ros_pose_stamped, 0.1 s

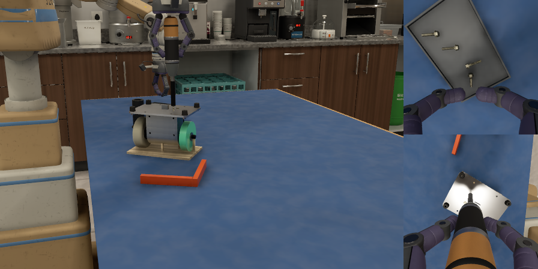R 403 -356 1036, 0 1 -100, -99 13 0, 29, tips 0 -23 146, 0 23 146. L 491 260 802, 1 0 -100, -26 96 0, 12, tips 0 14 130, 0 -14 131. Base. Camera 157 -1473 1139, 27 92 -27, 96 -28 0
right_pose: {position: {x: 0.4033, y: -0.3561, z: 1.0358}, orientation: {x: -0.661, y: 0.750, z: 0.003, w: 0.001}}
right_gripper: {position: 0.0293}
right_thumb: {thumb_x: 0.0000, thumb_y: -0.0233, thumb_z: 0.1460}
right_index: {index_x: 0.0000, index_y: 0.0226, index_z: 0.1463}
left_pose: {position: {x: 0.4909, y: 0.2602, z: 0.8017}, orientation: {x: -0.132, y: 0.991, z: 0.000, w: 0.003}}
left_gripper: {position: 0.0118}
left_thumb: {thumb_x: 0.0000, thumb_y: 0.0143, thumb_z: 0.1299}
left_index: {index_x: 0.0000, index_y: -0.0141, index_z: 0.1307}
base: {forward: 0.0000, left: 0.0000, turn_left: 0.000}

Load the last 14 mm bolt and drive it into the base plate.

right_pose: {position: {x: 0.4054, y: -0.3550, z: 1.0362}, orientation: {x: -0.661, y: 0.751, z: 0.004, w: 0.001}}
right_gripper: {position: 0.0146}
right_thumb: {thumb_x: 0.0000, thumb_y: 0.0015, thumb_z: 0.1354}
right_index: {index_x: 0.0000, index_y: -0.0123, index_z: 0.1284}
left_pose: {position: {x: 0.4910, y: 0.2601, z: 0.8016}, orientation: {x: -0.133, y: 0.991, z: -0.001, w: 0.003}}
left_gripper: {position: 0.0121}
left_thumb: {thumb_x: 0.0000, thumb_y: 0.0143, thumb_z: 0.1300}
left_index: {index_x: 0.0000, index_y: -0.0141, index_z: 0.1308}
